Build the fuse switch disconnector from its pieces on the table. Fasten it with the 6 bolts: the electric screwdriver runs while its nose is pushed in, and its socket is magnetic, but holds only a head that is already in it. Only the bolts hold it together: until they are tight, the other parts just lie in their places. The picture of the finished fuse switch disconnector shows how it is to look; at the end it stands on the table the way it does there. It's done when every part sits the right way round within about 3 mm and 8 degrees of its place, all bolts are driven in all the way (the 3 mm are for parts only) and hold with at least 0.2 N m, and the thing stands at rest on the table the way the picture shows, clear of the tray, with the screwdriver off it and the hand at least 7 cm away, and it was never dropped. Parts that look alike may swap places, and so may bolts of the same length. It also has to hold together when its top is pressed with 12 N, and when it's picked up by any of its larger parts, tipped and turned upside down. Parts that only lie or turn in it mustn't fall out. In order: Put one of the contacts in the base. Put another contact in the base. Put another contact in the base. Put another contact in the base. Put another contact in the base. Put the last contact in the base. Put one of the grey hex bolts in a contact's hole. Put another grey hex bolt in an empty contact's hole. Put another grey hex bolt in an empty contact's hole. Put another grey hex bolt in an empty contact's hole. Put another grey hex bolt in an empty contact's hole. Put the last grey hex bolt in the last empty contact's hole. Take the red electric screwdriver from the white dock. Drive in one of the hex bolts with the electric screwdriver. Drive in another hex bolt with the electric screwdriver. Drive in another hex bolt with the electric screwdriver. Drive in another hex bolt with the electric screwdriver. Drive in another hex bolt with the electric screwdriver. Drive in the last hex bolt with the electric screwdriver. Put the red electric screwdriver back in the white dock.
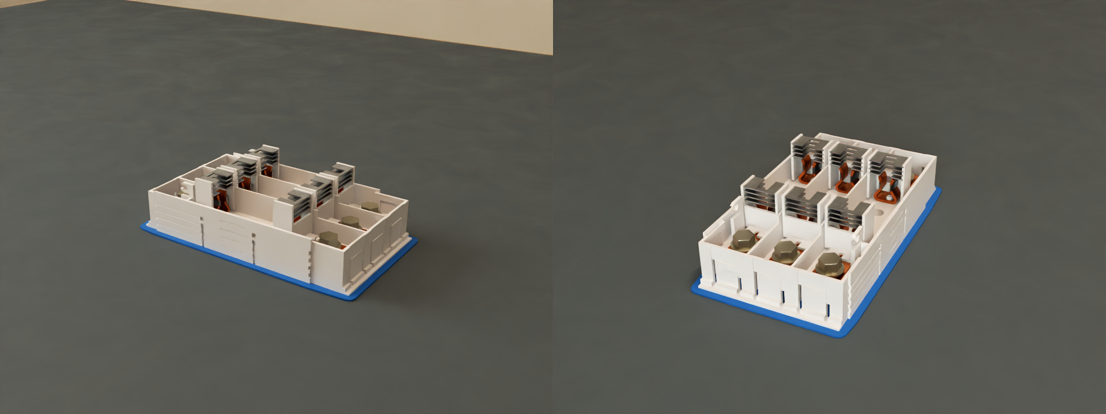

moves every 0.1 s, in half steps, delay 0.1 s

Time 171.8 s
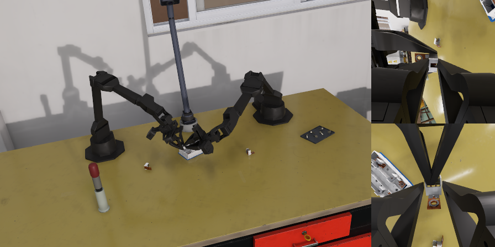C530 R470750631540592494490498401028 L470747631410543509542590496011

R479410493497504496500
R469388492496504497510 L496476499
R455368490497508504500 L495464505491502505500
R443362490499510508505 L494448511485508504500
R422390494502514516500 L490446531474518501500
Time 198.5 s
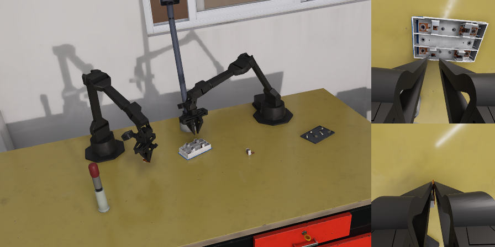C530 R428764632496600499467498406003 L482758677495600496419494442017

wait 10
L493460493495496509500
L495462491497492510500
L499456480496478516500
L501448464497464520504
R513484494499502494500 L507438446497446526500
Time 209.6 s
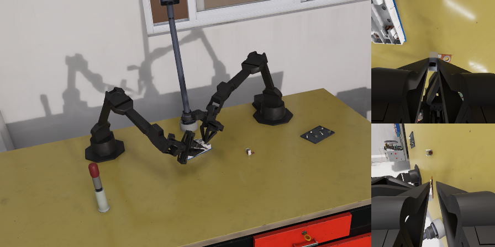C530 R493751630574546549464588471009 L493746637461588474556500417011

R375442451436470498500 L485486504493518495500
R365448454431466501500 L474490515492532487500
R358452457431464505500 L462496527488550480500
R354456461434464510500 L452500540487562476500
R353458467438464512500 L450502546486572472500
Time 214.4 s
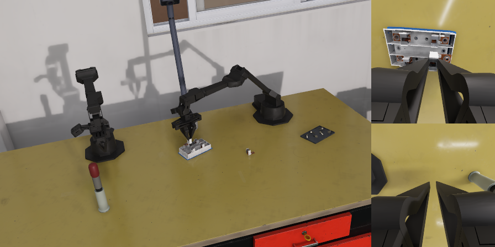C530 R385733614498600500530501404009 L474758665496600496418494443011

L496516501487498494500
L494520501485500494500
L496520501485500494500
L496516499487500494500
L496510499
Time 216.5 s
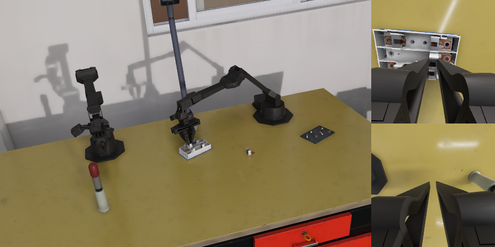C530 R385733614498600500530501404009 L473766665502599486418494443011

L487460510504504515500
L487460508506502515500
L487460508508502515500
L487462504508502515500
L490462501506502515500
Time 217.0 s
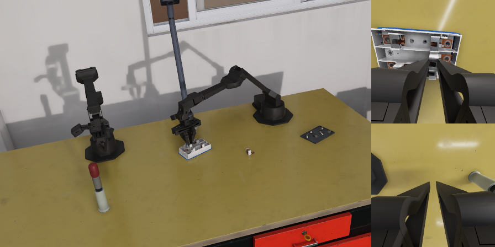C530 R385733614498600500530501404009 L473766665499600491418494443011

L492464497504500515500
L493468495502500512500
L497478496503500508500
L499492496501500504500
L499496496
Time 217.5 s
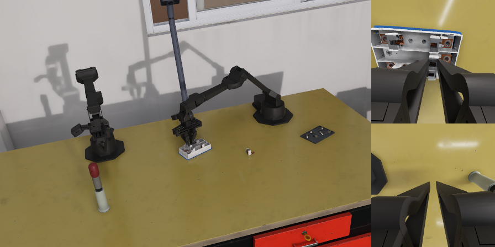C530 R385733614498600500530501404009 L473767665495600496418494442011

hold
hold
hold
hold
hold
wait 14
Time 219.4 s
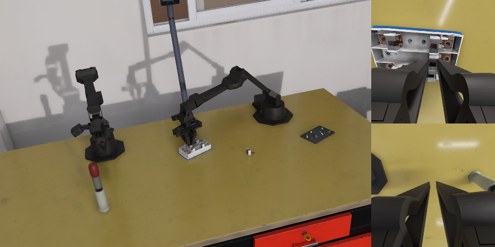C530 R385733614498600500530501404009 L473767665495600496419494442011

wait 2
L498490498
L498490498500500502500
L498494498
L496496497
L497496496
L497496496
hold
L497492496
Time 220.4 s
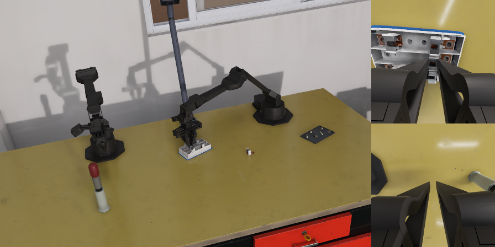C530 R385733614498600500530501404009 L473769665496600497418495442011

hold
hold
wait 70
L498492498500500502514
L498492498500500502506
hold
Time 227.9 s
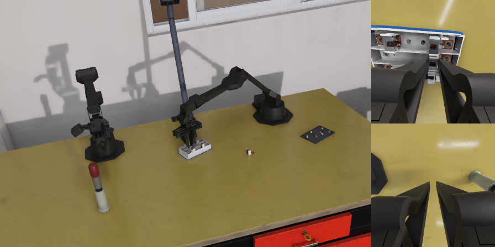C530 R385733614498600500529501404009 L473769665495600497419494442017

hold
L497482496499500504500
L493462495497500508500
L491446493495500507500
L493436493
L493422491495500509500
L497408490
L511398481493502509500
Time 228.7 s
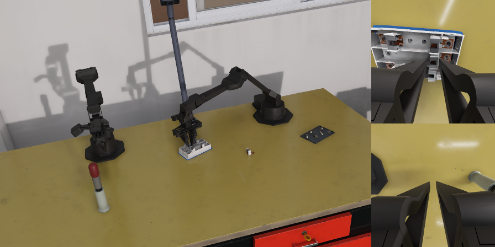C530 R385733614498600500529501404009 L473767665496600497418495442017

L535400464493504509500
L563414448493506509505
L594434432493506507500
L615452426493506505500
L624462430493506505500
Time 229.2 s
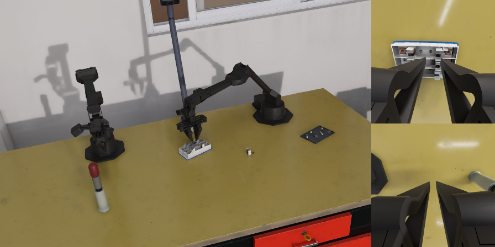C530 R385733614498600500529501404009 L482758659495600496416494446022

L629466442493508505500
L631470455491508505500
L632474465491508505500
L634478475492508503505
L635482483492510503503
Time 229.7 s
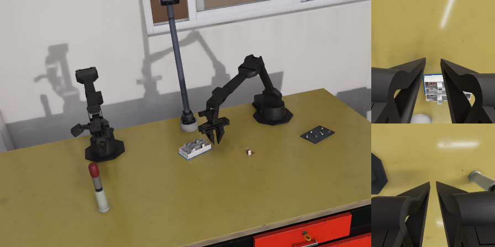C530 R385733614498600500529501404009 L508758648496600495413494452022

L638486494494510501500
L631490503494508501500
L620492510494508501500
L595492512
L565488511492504503500
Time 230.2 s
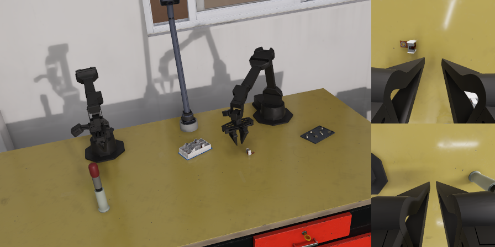C530 R385733614498600500529501404009 L536760647497600495409496458025

L536486505494502503504
L514482502
L504480499
hold
hold
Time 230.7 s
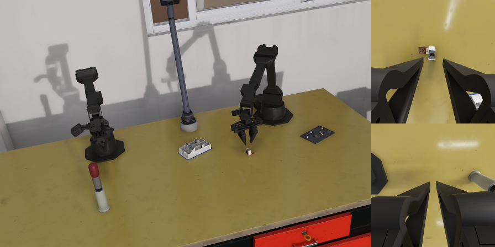C530 R385733614498600500529501404009 L544762649498600495408496460029

hold
hold
L499478496494500503503
hold
hold
L499478496494500503494
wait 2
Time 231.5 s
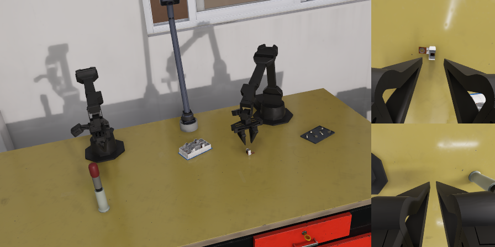C530 R385733614498600500529501404009 L544762649498600495408496460030

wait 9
L499484496496500503500
L499496496498500502503
L499508496
L499522496498500502494
L500534498
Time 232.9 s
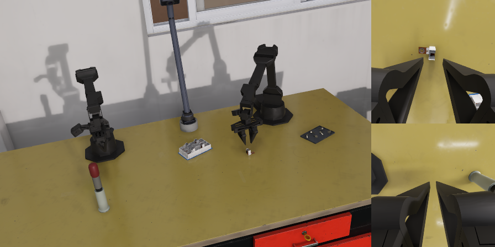C530 R385733614498600500529501404009 L544762649497600494408495460029

L502540498498502500500
L504538499
L504534497
L503524496
L503518496
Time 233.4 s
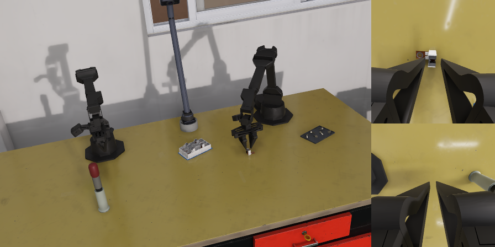C530 R385733614498600500529501404009 L544770649497600494408495461023

hold
L500504498
hold
hold
hold
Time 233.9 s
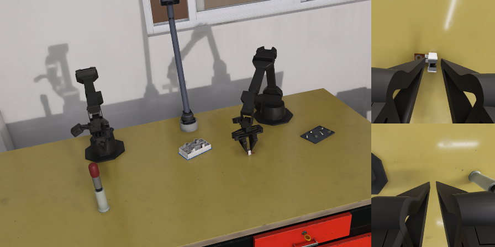C530 R385733614498600500529501404009 L545772649497600494408495461023

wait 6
L500498498500500500477
hold
hold
hold
L499492496498500502500
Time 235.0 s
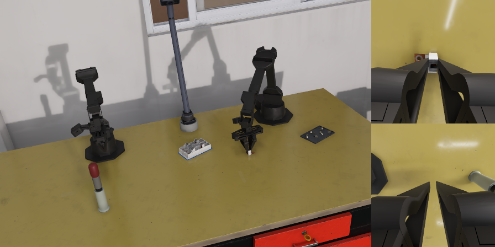C530 R385733614498600500529501404009 L545773649498600494408496461011

L497478492496500503500
L494462487494500503500
L494444487491500505500
L494426485
L494414487
L495414489
L495426489
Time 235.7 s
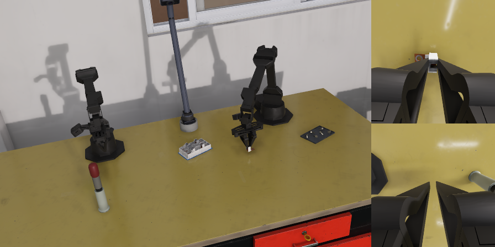C530 R385733614498600500529501404009 L545766649497600494408495461011

L495442489
L495456489
hold
hold
hold
hold
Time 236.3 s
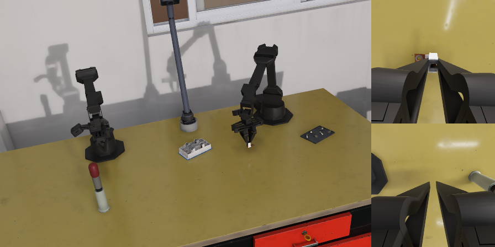C530 R385733614498600500529501404009 L545762649497600494408495461011

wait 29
L495470489494500503500
hold
hold
hold
hold
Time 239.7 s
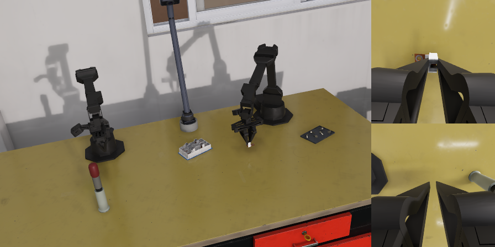C530 R385733614498600500529501404009 L545761649498600494408495461011

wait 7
L491478491494500503500
L485486492496498501500
L464480495498498502500
L438466498498496502500
L407454504499494504500
L382444511497492504500
L366448521499490506500
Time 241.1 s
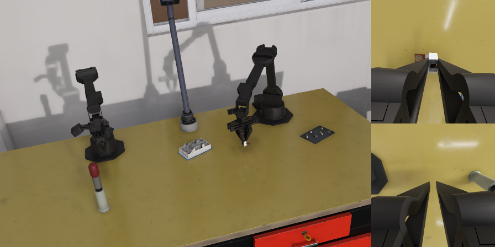C530 R385733614498600500529501404009 L538758649498600494410495458011

L356458534499490506500
L355468544499490506500
L356476552499490506500
L359484558499492506500
L366496565501492504500
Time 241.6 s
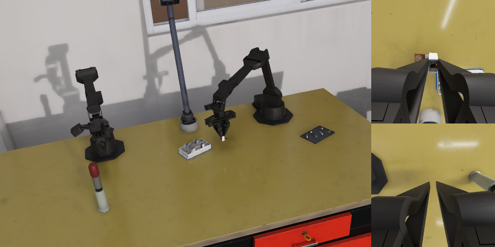C530 R385733614498600500529501404009 L511753656496600495414494450011

L378506567501492506500
L391512564499492506500
L415510549499494506500
L439502532497496506500
L464494513
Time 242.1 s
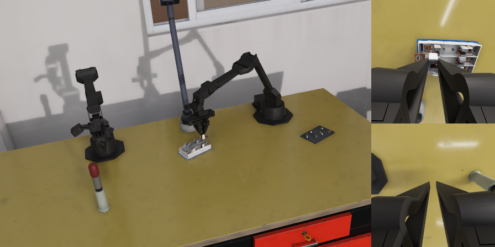C530 R385733614498600500529501404009 L488757670495600497417494444011

hold
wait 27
L491486495
L492490497497500504500
L496494499498500502500
L496502499494500499500
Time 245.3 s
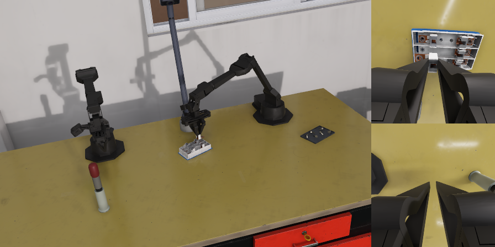C530 R385733614498600500529501404009 L485758672495600497418494444011

L496510499490500497500
L498518502487500494500
L498522502485500492500
L498522502485500492500
L496518501487500494500
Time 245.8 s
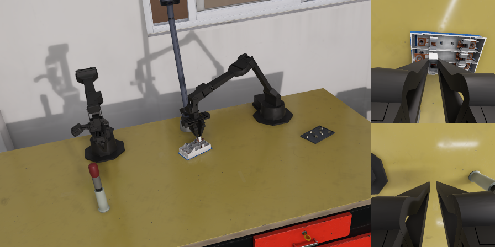C530 R385733614498600500529501404009 L485762672499600490418494443011

L496512499490500497500
L498508500
L498502500496500499500
L498498498
hold
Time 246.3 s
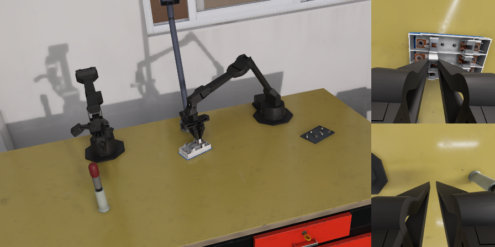C530 R385733614498600500529501404009 L485765673502599485418494444011

L496494499
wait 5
L494488501
L491480505497502506500
L487468508497504508500
L487466510499504510500
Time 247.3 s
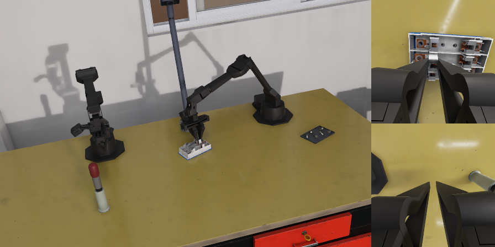C530 R385733614498600500529501404009 L485766673503599485418494444011

L487466508500504512500
L487468508504504513500
L487468508506504515500
L487470506506502515500
L487472506506502515500
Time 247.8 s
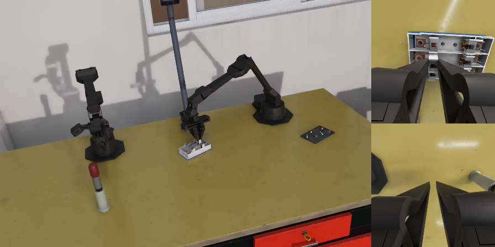C530 R385733614498600500529501404009 L485766673500599488417494444011

L491482505509502511500
L494494503509502509500
L496500499507500507500
L498502498505500507500
L498502498503500504500
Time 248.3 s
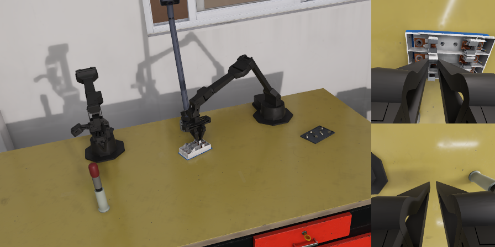C530 R385733614498600500529501404009 L485767672496600494418493444011

L498500498
L498496498502498502500
hold
hold
hold
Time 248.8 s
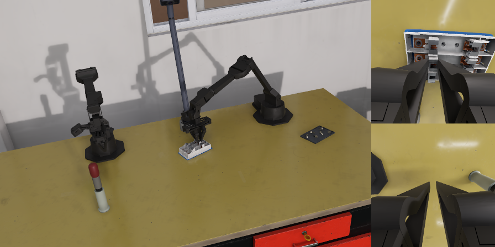C530 R385733614498600500529501404009 L485768672495600496418494444011

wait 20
L494488497499500504500
hold
hold
L496490497497500504500
L496492497
L496496497
L498498498
L498498498
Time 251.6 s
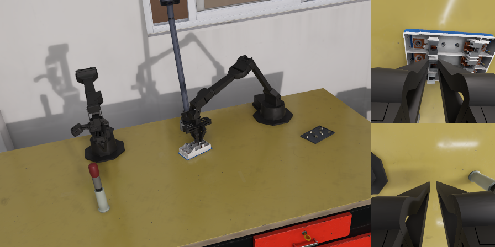C530 R385733614498600500529501404009 L485768672495600496418493444011

L498496498500498502500
hold
hold
hold
hold
hold
hold
hold
L499490496
L495476493497500504500
L493460491495498507500
L491456491
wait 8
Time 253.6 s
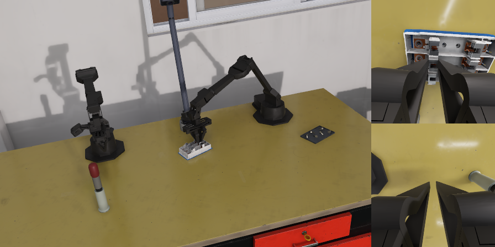C530 R385733614498600500529500404009 L485769672495600496418494443011

hold
hold
L491460491
L495476493495500505500
L497492494498500502500
L499496496
hold
L499496496
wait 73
L499494496500500502514
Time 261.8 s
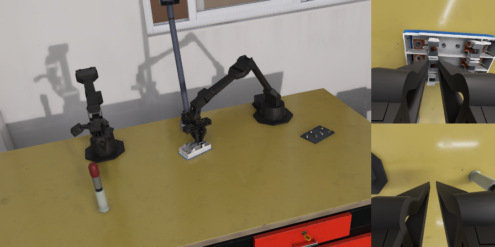C530 R384733614498600500529500404009 L485769672495600496418493443011

L499494496500500502506
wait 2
L497484496497498504500
L493466493495498505500
L491452493495500507500
L491440493
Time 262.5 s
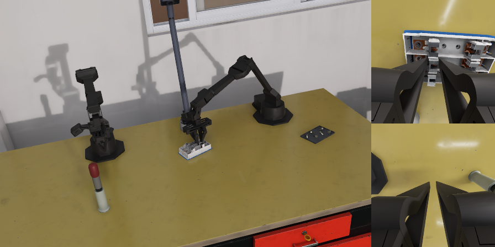C530 R384733614498600500529500404009 L485769672495600496418494443017

L491424491495498509500
L496408485495496509500
L510404473495488507500
L531412452497474506500
L560436429500460502500
